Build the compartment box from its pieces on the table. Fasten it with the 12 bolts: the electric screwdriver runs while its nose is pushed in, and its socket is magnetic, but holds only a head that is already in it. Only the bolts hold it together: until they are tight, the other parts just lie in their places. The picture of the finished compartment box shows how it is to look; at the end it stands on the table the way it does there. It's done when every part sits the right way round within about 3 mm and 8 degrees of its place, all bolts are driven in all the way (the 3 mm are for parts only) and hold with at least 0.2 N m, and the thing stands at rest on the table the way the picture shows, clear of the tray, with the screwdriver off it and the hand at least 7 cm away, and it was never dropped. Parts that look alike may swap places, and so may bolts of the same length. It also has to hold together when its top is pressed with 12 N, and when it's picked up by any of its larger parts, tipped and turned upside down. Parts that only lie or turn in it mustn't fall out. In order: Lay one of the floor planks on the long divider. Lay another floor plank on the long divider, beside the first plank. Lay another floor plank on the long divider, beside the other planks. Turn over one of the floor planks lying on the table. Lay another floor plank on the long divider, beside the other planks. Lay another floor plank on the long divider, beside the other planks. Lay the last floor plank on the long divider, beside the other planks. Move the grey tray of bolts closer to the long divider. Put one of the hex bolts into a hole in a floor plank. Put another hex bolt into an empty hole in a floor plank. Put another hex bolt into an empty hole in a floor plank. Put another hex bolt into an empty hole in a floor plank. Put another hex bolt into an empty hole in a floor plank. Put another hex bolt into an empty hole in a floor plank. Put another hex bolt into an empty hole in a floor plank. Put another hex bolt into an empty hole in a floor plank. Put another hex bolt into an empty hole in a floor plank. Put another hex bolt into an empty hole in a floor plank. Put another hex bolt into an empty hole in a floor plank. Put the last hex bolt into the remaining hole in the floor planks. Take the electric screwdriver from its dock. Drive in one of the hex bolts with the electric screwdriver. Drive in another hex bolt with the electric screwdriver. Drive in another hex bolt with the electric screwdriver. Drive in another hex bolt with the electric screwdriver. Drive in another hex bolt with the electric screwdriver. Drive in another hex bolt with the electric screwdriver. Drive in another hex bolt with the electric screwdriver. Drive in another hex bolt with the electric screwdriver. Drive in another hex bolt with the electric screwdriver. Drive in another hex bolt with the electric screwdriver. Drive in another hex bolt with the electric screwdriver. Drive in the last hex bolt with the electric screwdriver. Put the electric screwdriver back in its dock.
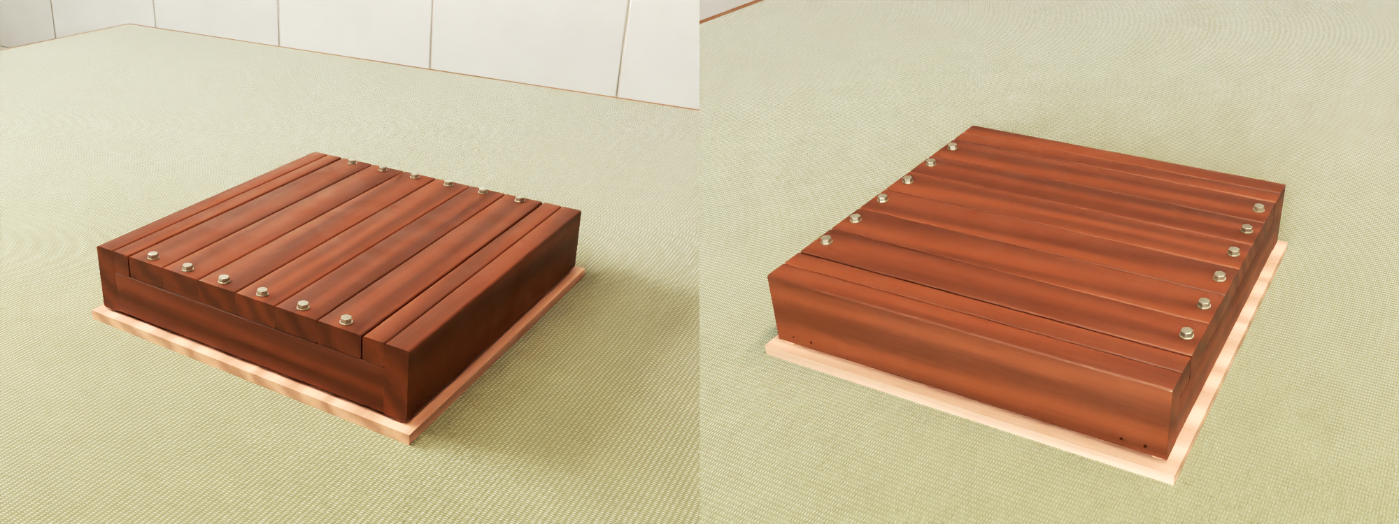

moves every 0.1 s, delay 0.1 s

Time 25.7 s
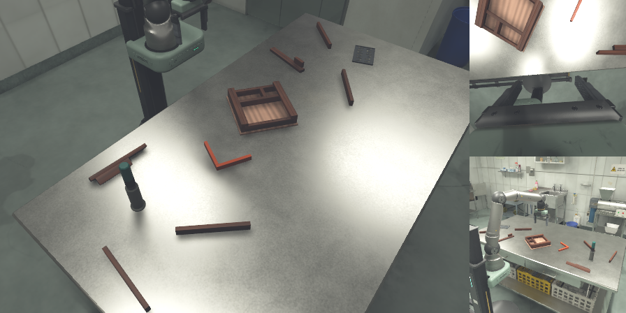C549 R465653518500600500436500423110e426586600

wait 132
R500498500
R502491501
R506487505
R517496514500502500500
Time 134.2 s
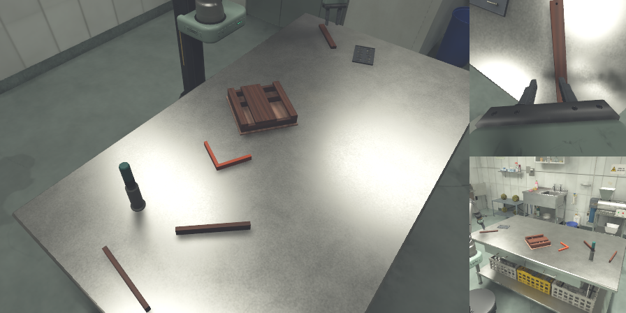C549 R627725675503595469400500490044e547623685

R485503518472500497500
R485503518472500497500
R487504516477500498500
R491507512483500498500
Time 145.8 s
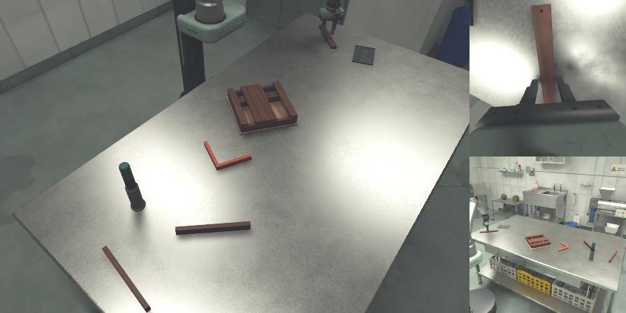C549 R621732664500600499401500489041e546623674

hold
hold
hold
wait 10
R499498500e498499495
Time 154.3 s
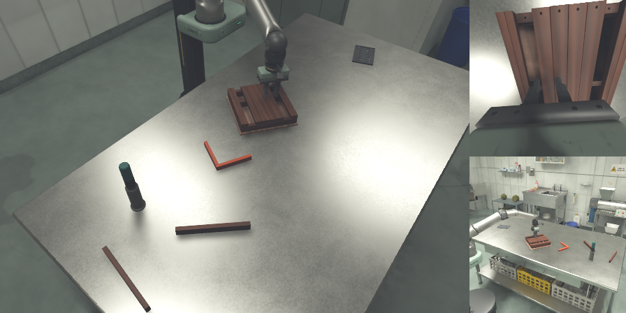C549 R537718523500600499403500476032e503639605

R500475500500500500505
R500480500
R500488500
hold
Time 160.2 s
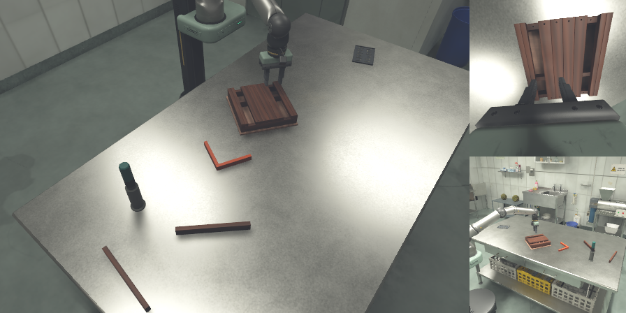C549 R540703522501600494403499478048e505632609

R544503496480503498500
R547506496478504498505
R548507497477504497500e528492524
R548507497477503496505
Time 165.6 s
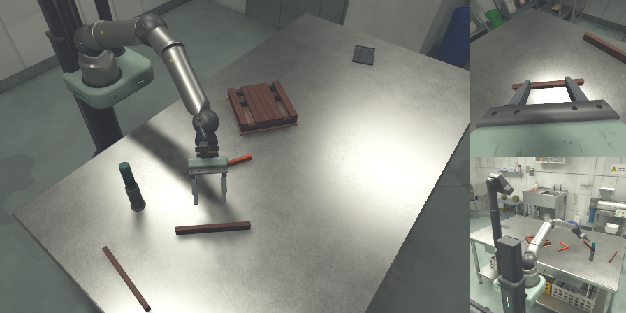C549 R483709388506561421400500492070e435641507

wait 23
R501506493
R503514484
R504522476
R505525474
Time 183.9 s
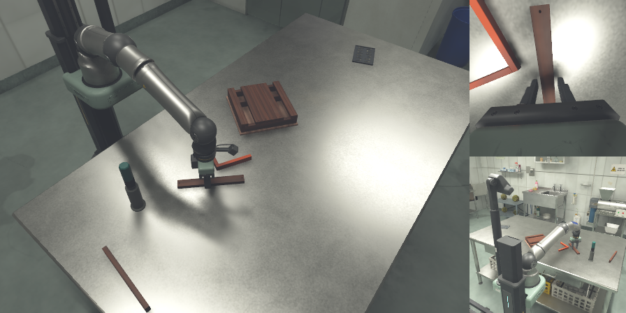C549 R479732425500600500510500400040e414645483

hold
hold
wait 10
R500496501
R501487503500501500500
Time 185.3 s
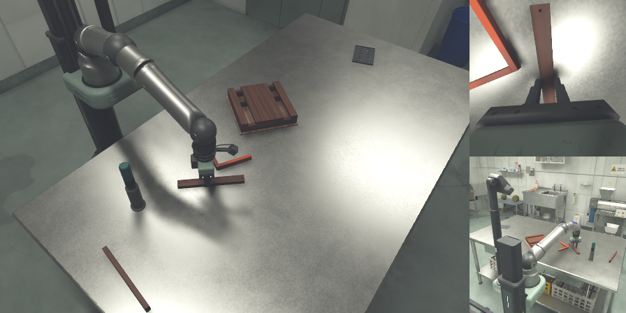C549 R479732425500600500510500400027e414644483

R503479509500504500500
R508479522499510500500
R512484534498516500500
R515488542498519501500
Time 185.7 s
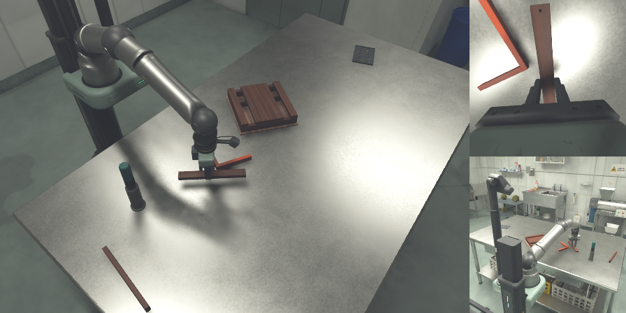C549 R481724432500600499499499400027e415634489

R516491546498520501500
R516492547497521501500
R516492547497521501500
R516492546498521501500
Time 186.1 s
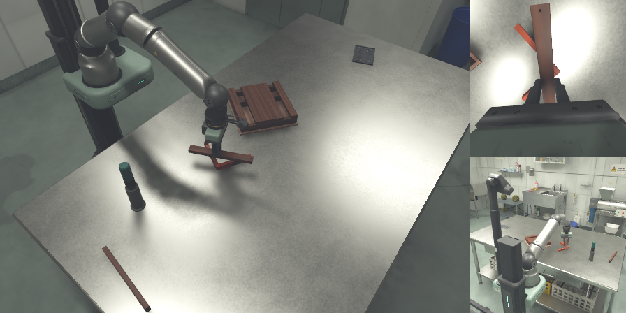C549 R488720452498600495468494405027e420624503

R516492546498521501500
R516492547498522501500
R516493548499522502500
R516493547499521502500
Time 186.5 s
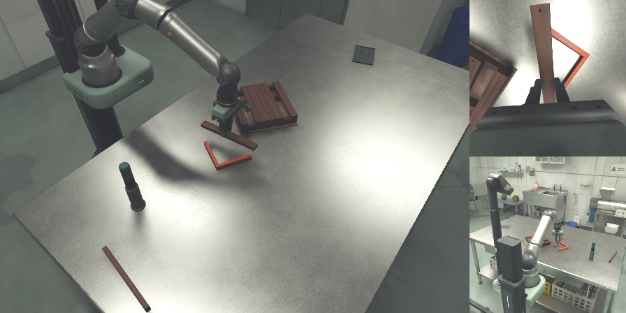C549 R495716473495600492439491421027e426619516

R516493546498521502500
R516493547498521502500
R516492547499521502500
R516492547499521502500
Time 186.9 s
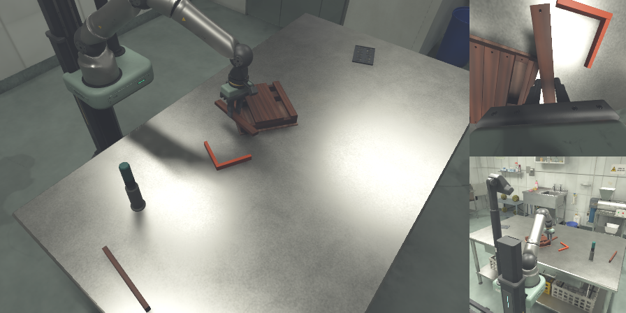C549 R501714491490599492420487442027e430619525

R516494546499520502500
R514498542499518502500
R510505532500514502500
R506512518500508501500
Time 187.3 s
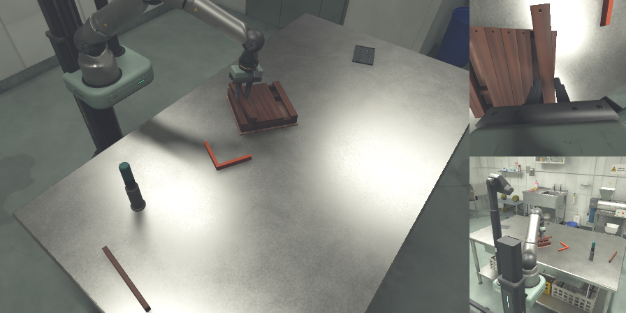C549 R508711511485599494406484469027e435621536

R502514506500503500500
R500508501
hold
hold
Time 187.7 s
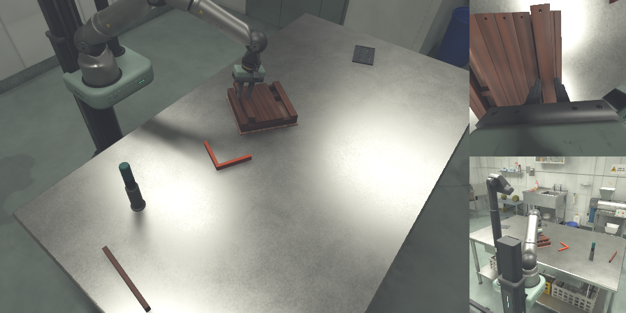C549 R509716516484599495404483476027e438623538

R500500500
hold
hold
R500500500500501500500
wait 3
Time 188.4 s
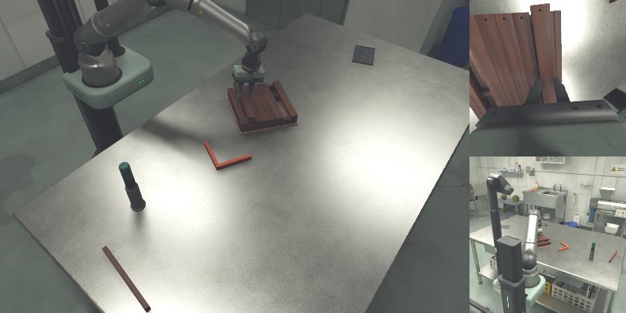C549 R509716516484599496404483477027e438623538

hold
R501503500
R501507500
R501509500
R500508501
R502505501
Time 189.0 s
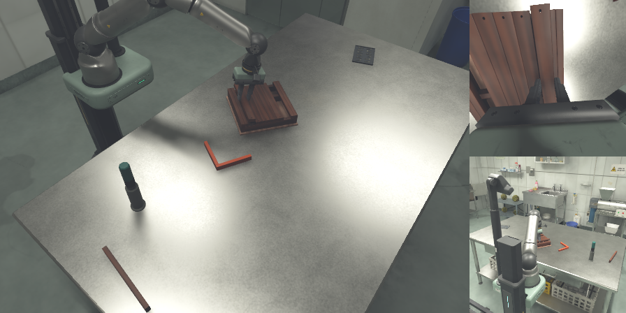C549 R510718516484599496404483477027e439625538

R504502501
R503501500500500498500
R501501500501500495500
R501501500501500493500
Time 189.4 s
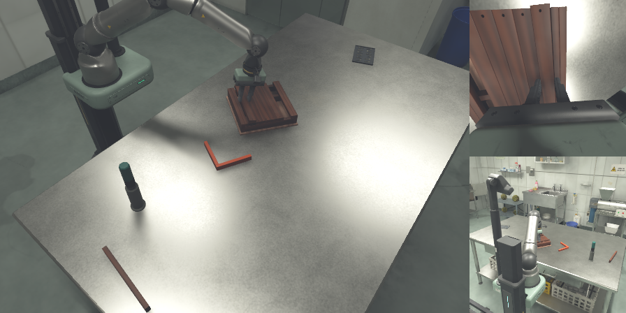C549 R510720516484599496404484477027e439626537

R501501500501500493500e491489494
R501500501501500494500
R501500501502500494500
R500501501502500494500
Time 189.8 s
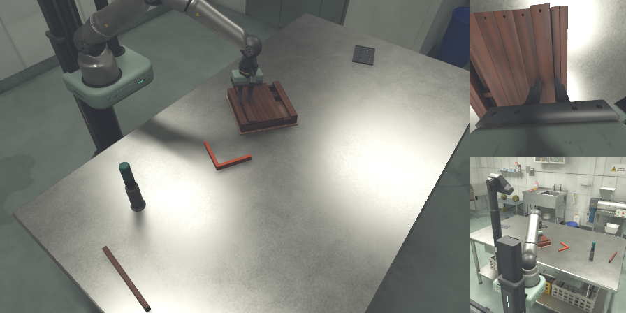C549 R510720516493600497403493476027e435621536

R500501501501500495500
R500502501501500497500
R501503500
R501503500
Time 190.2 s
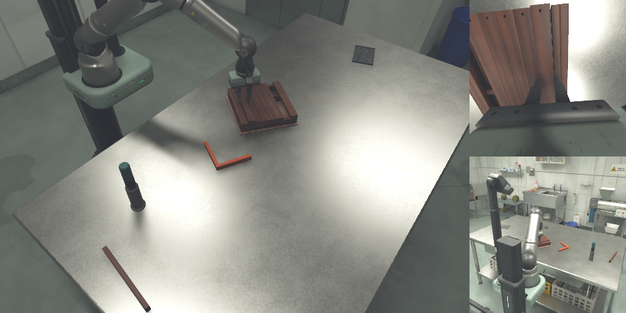C549 R510721516500600499403500476027e433618534

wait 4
R501501500500500500515
R501501500500500500505
hold
hold
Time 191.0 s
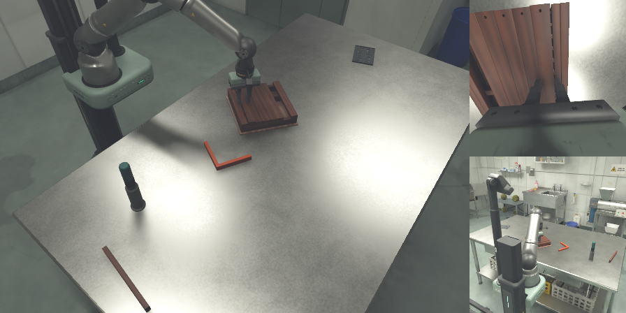C549 R510722516500600500403500476027e433619534

hold
hold
R499499500
R499492499
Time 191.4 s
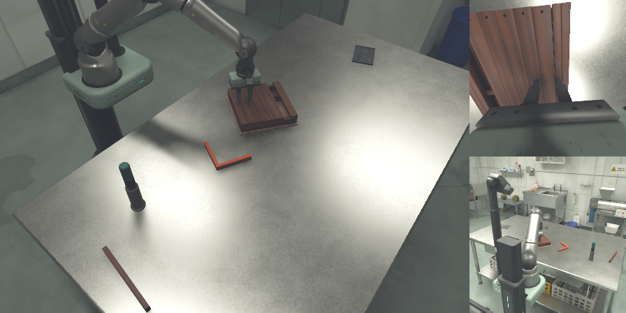C549 R510722516500600500403500476032e433619534

R499483499500500500508
R499476500
R500474500500500500504
R500478500
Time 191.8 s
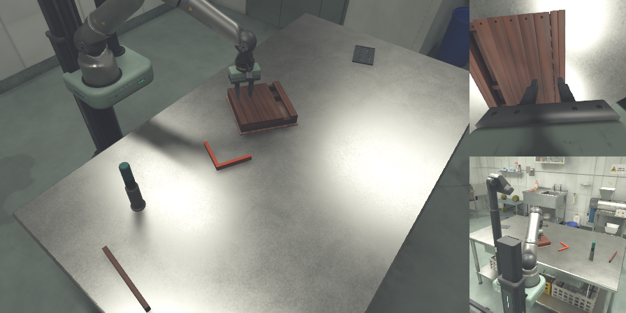C549 R510714516500600499403500476044e431616535

R500485500
R500492500
hold
hold
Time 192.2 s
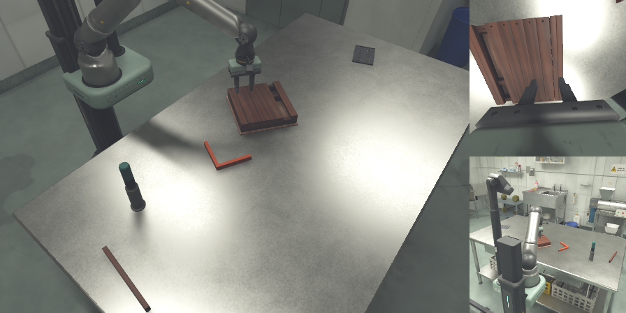C549 R510708516500600499403500476044e429614535

hold
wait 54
R499495499
R497485496
R492478487499499498500
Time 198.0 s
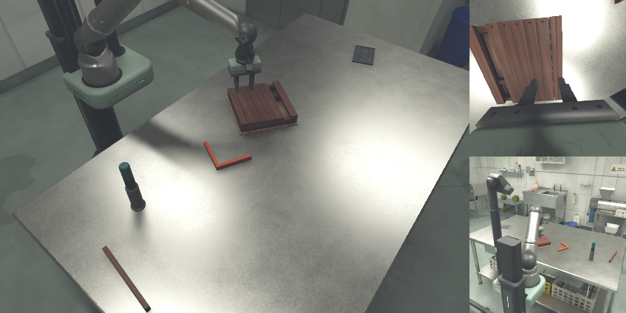C549 R510706516500600499403500476044e429613536

R486478474497498497500
R480480463495497497500
R477483458495496496500
R475484457495496496500
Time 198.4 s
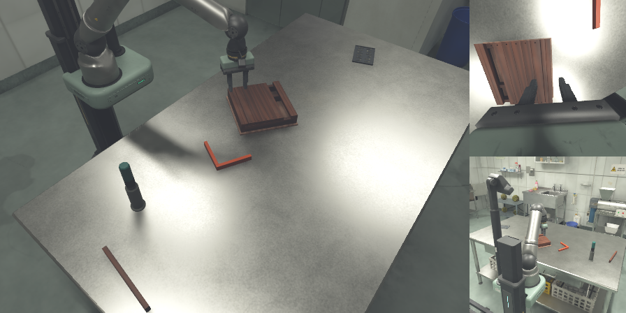C549 R503697503505600494404503473044e421607534

R475483456495496496500
R476483456494496496500
R476484456494496496500
R475484457495496496500
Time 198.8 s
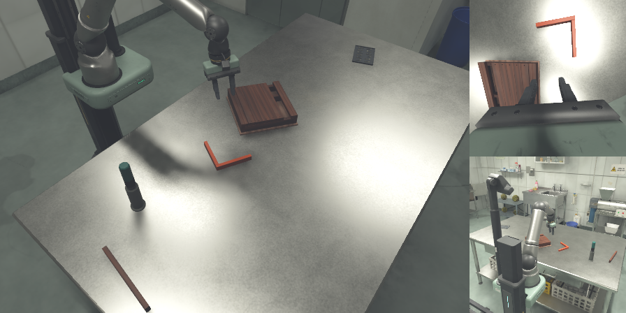C549 R492690484512598487406507466044e411600530

R474483457495497496500
R475483456494497497500
R476485456494496497500
R475487456494496496500
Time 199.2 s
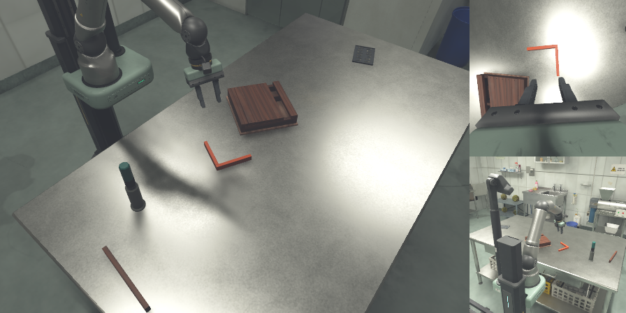C549 R481682464518596480409509460044e402597527

R473488456494496496500
R474491456494496497500
R475493455494497497500
R475496455494497496500
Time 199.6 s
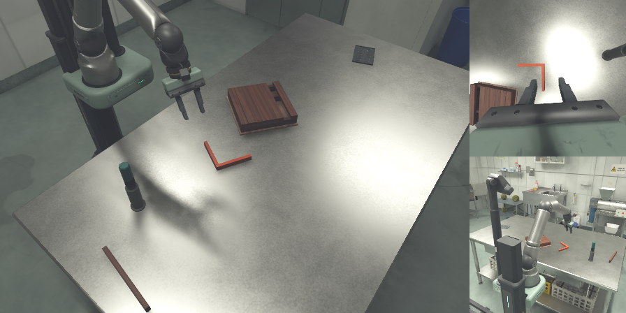C549 R469678445525593473412510454044e395595523

R473498455493497497500
R473499455493497497500
R474499455494496497500
R474499454494496497497
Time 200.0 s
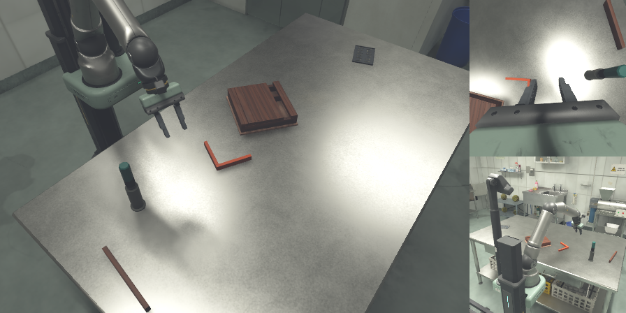C549 R456677422532588465415510447044e388597514

R474499453493497497507
R473499454493497497500
R473499454493497496500
R473499455494497496495
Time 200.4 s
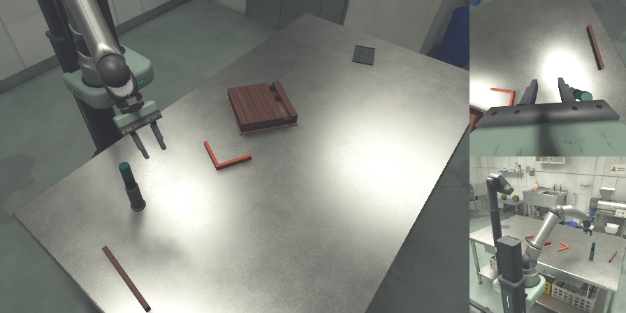C549 R444676402538583458419508442041e382601503

R474499454493497497500
R474499454493497497500
R474499455493497497500
R473499455493497497500
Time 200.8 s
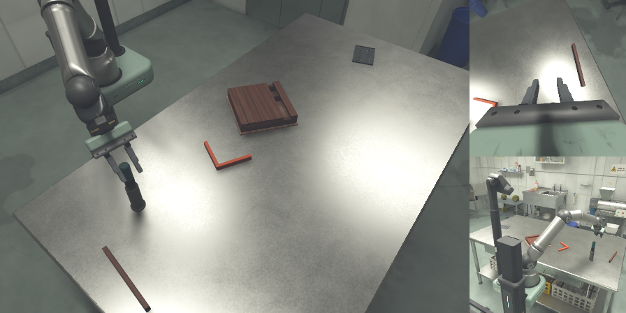C549 R433676382544576452422506438036e374609491

R473498455493497498500
R473501456493498498500
R475506457493498497500
R479519464494498497500
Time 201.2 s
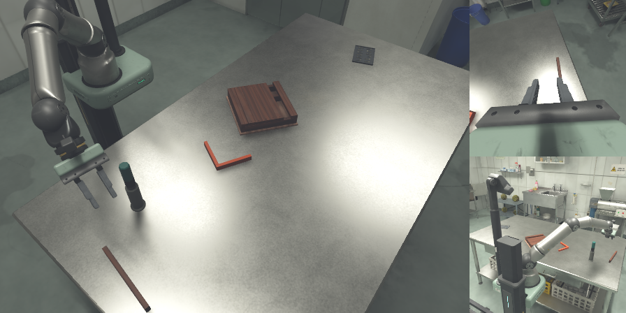C549 R422676365547571447424502435036e369617482

R485536476496499498500
R493547488
R498551496499500500500
R500552500
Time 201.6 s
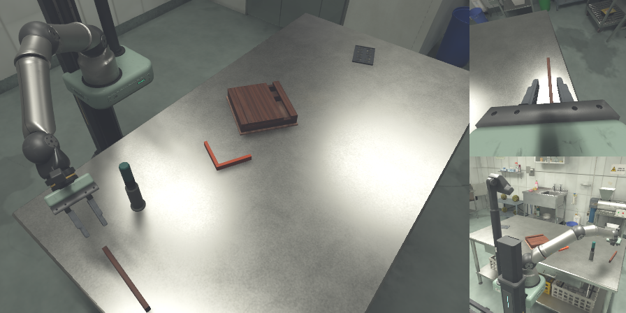C549 R417692355550567445425501433036e363630473

R500551501
R500544501
R500533501
R500520500
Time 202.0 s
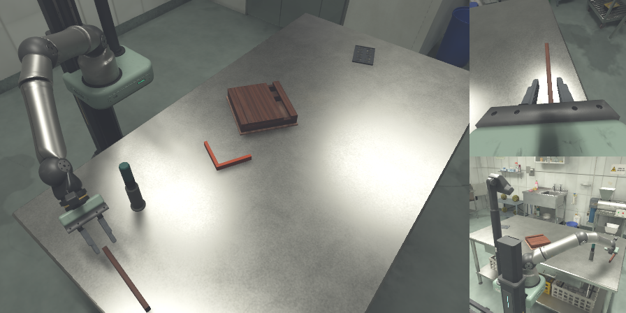C549 R417714356550567445426500433036e360641467

R500508500
hold
hold
R500501500
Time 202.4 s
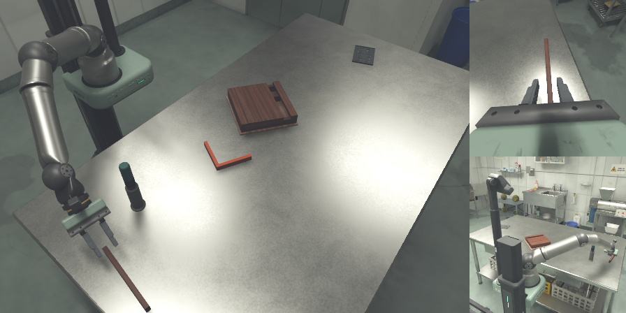C549 R417716356550567445425500433036e360642467

hold
hold
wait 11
R502504498
R505511494
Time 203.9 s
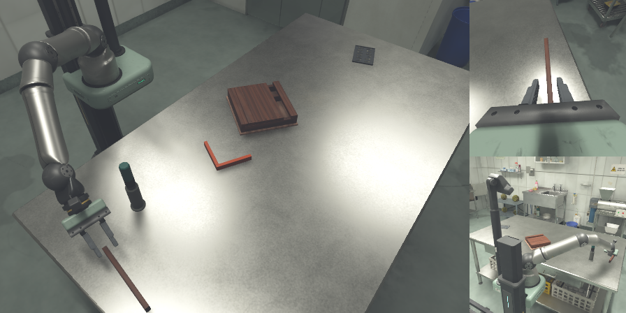C549 R417717356550567445425500433036e360643467

R507518490
R507521489
R507519492
R504514495
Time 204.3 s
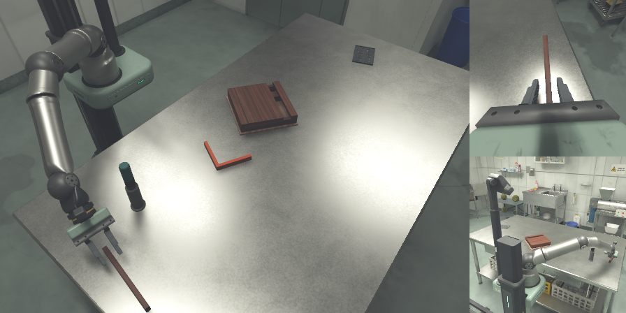C549 R419723352550567445426501433036e363650464

R501511497
R501512499
R501508500
hold
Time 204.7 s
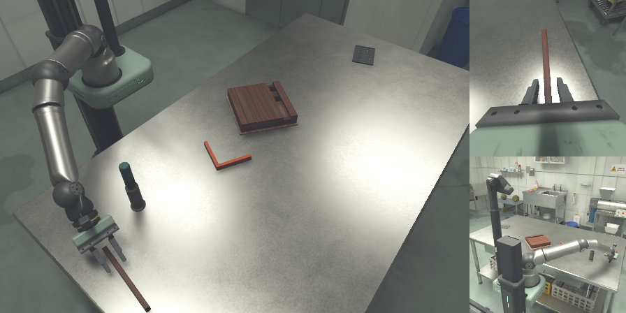C549 R421729351550567445426501433036e365656462

hold
R500500500500500500464
hold
hold
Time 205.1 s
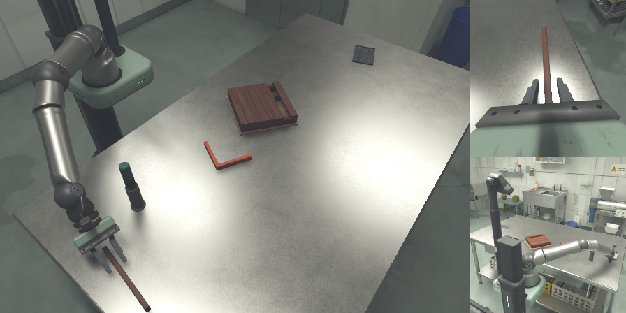C549 R421730351550567445425500433031e365656462

hold
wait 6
R499500501
R494498506
R487497514
